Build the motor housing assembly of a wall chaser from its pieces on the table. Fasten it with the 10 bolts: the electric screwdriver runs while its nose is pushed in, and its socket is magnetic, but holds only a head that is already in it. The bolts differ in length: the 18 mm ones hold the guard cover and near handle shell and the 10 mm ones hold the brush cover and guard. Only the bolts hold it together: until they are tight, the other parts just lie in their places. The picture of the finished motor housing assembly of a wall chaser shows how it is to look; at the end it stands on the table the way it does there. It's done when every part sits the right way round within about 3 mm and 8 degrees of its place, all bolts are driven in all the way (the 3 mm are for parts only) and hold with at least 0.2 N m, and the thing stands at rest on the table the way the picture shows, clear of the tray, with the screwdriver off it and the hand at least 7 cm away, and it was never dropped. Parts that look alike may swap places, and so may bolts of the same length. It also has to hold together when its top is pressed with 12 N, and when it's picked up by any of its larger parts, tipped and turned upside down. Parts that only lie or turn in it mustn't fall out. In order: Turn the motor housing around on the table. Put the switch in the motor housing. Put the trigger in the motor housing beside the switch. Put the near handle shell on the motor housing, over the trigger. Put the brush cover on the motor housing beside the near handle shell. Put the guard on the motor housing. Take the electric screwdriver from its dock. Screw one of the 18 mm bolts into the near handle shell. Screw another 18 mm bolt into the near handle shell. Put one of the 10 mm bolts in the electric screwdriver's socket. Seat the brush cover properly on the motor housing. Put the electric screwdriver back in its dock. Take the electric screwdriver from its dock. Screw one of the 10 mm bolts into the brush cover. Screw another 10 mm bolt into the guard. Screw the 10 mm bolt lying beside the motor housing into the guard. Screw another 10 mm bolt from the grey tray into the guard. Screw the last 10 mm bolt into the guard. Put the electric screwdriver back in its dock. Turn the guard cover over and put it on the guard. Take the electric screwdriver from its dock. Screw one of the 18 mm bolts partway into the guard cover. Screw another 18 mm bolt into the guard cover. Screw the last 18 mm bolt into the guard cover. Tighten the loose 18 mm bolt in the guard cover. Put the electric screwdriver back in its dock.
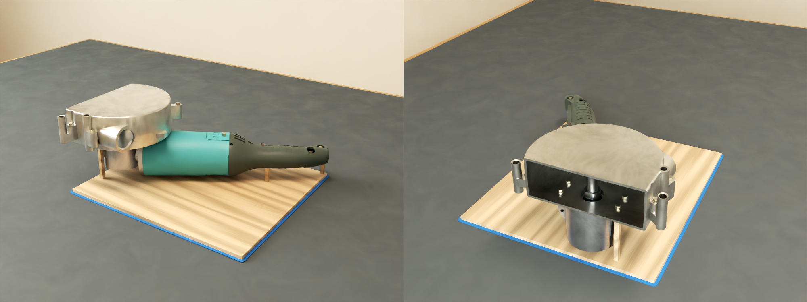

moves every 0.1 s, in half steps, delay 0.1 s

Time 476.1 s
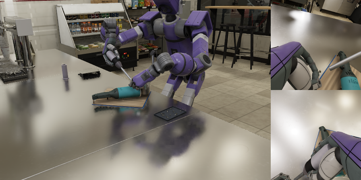C520 R471581589555559441433573511029t515524624i524568626m506569624r490544556e460572680 L497609563469566568578477558000t518461606i519448608m506455563r490457556e588588589

hold
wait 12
Li502510494
hold
hold
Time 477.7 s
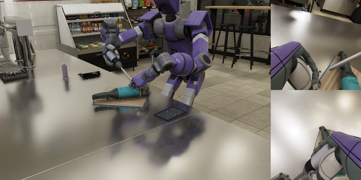C520 R471581589555559441433573511029t515524624i524568626m506569624r490544556e460572680 L497609563469566568578477558000t518460606i519448608m506455563r490457556e588588589

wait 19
Rt505528490
hold
hold
Rt503528491
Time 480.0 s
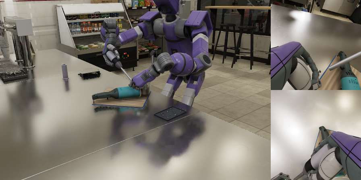C520 R471581589555559441433573511029t516524624i524568626m506569624r490544556e460572680 L497609563469566568578477558000t518460606i519448608m506455563r490457556e588588589

hold
hold
R501498497
R504500492
R506502487e504492492
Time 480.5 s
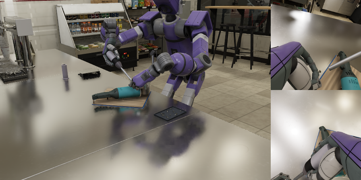C520 R471581589555559441433573511029t516524624i524568626m506569624r490544556e460572680 L497609563469566568578477558000t518460606i519448608m506455563r490457556e588588589

R506504487
R505502492
R507504495 L500500500
R506502498
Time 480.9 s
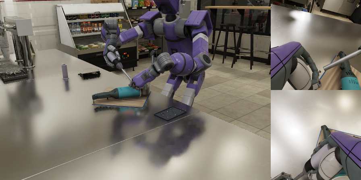C520 R472582586555559441433573511029t516524624i524568626m506569624r490544556e461571678 L497609563469566568578477558000t518460606i519448608m506455563r490457556e588588589

hold
R500498500t502528490
hold
Rt502528491
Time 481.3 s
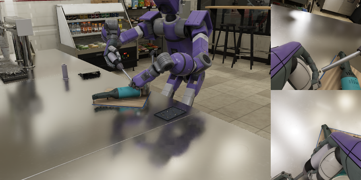C520 R473583586555559441433573511029t515524624i524568626m506569624r490544556e462571678 L497608563469566568578477558000t518460606i519448608m506455563r490457556e588588589

Rt503528491
hold
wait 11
Ri496480493
hold
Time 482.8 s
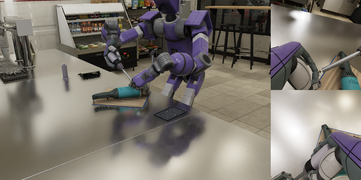C520 R473583586555559441433573511029t515524624i524568626m506569624r490544556e462571678 L497608562469566568578477558000t518460606i519448608m506455563r490457556e588588589

hold
Ri498481494
Rm501488495
hold
hold
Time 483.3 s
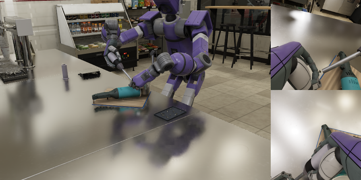C520 R473583586555559441433573511029t515524624i523568626m506569624r490544556e462571678 L497608562469566568578477558000t518460606i519448608m506455563r490457556e588588589

hold
hold
hold
hold
hold
Lt501487491
hold
hold
hold
hold
hold
hold
Rt503528491
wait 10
Ri498481494
hold
hold
hold
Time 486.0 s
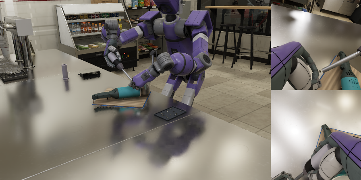C520 R473583586555559441433573511029t515524624i523568626m507569624r490544556e462571678 L497608562469566568578477558000t518460606i519448608m506455563r490457556e588588589

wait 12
R498498501
R497498499
hold
R501498497
R501500497
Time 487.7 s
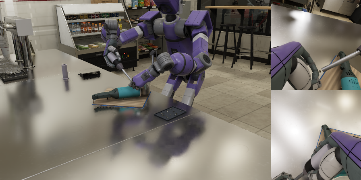C520 R473583586555559441433573511029t515524624i523568626m507569624r490544556e462571678 L497608562469566568578477558000t518460606i519448608m506455563r490457556e588588589

R503502497
R504504499
R505504496
R505504496
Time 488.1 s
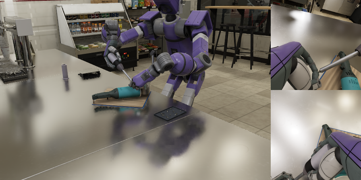C520 R473584585555559441433573511029t515524624i523568626m507569624r490544556e462572677 L497609562469566568578477558000t518460606i519448608m506455563r490457556e588588589

R506504493
R507506491
R509508490 L499496503
R510506492
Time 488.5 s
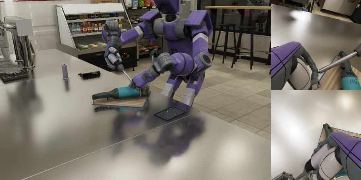C520 R474585584555559441433573511029t515524624i523568626m507569624r490544556e463572676 L497609562469566568578477558000t516460606i519448608m506455563r490457556e588588589

R511506494
R509506497
R509506497m499487496
hold
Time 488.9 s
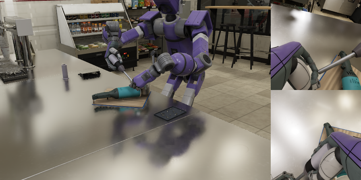C520 R475585583555559441433573511029t514524624i523568626m507569624r490544556e463572676 L498609562469566568578477558000t516460606i519448608m506455563r490457556e588588589

hold
hold
hold
Rt505528491m500487495
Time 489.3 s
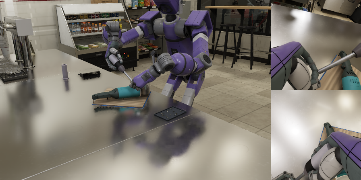C520 R475585583555559441433573511029t514524624i523568626m506569624r490544556e463572676 L498609562469566568578477558000t517460606i519448608m506455563r490457556e588588589

hold
R504500501
R501498504t504528491
R501498504
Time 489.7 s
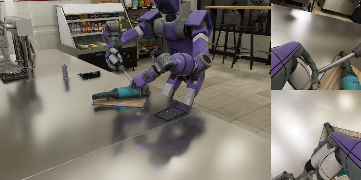C520 R475585583555559441433573511029t515524624i523568626m506569624r490544556e463572676 L498609562469566568578477558000t517460606i519448608m506455563r490457556e588588589

R501498504
hold
hold
Lt502488492
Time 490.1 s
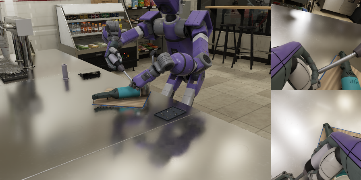C520 R474585584555559441433573511029t515524624i523568626m506569624r490544556e463572676 L497609562469566568578477558000t517460606i519448608m506455563r490457556e588588589

hold
hold
Rt503528491
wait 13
L499500503t502491494i502508495
Lt500497499i500502499
Lt500501500i500499500
L498498501t500502500
Lt500503500i500498500
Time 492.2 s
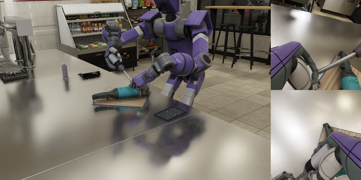C520 R474585584555559441433573511029t515524624i523568626m506569624r490544556e463572676 L497609562469566568578477558000t517461606i519448608m506455563r490457556e588588589

R502500499 Lt500503500i500497500
Lt500506501i499491500m500500502r500501502
Lt500506500i498489500m500501506r500501505
Lt501506500i499493500r500502506
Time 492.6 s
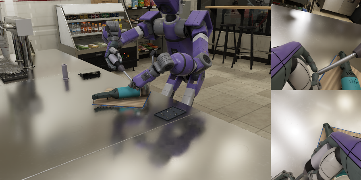C520 R475585584555559441433573511029t515524624i523568626m506569624r490544556e463572676 L497609562469566568578477558000t517464606i519443608m506455563r490457557e588588589

Rt503528491 Lt501503500i500498500m500500506r500502506
Lt501500500m500500505r500501505
Lt500499500m500501505
hold
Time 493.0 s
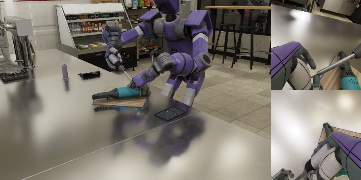C520 R475585584555559441433573511029t515524624i523568626m506569624r490544556e463572676 L497609563469566568578477558008t518470606i518437608m506456571r490460564e588588589

hold
hold
Rm500488496
hold
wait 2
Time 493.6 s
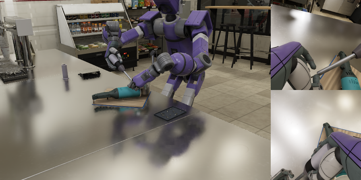C520 R475585584555559441433573511029t514524624i523568626m506569624r490544556e463572676 L497609562469566568578477558007t518469606i518437608m506457574r490460566e588588589

hold
hold
hold
hold
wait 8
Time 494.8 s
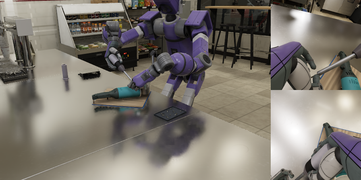C520 R475585584555559441433573511029t514524624i523568626m506569624r490544556e463572676 L497609562469566568578477558007t518469606i518437608m506457574r490460566e588588589

hold
hold
hold
hold
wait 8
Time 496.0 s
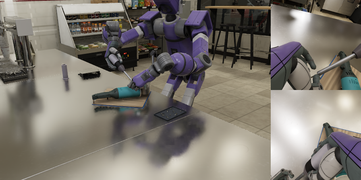C520 R475585584555559441433573511029t514524624i523568626m506569624r490544556e463572676 L497609562469566568578477558007t518469606i518437608m506457574r490460566e588588589

hold
hold
hold
hold
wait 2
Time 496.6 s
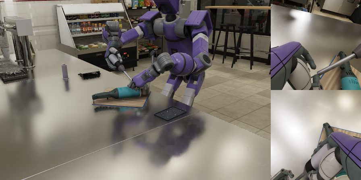C520 R475585584555559441433573511029t514524624i523568626m506569624r490544556e463572676 L497609562469566568578477558007t518469606i518437608m506457574r490460566e588588589

hold
hold
hold
hold
hold
hold
hold
hold
hold
hold
hold
Rm500487495
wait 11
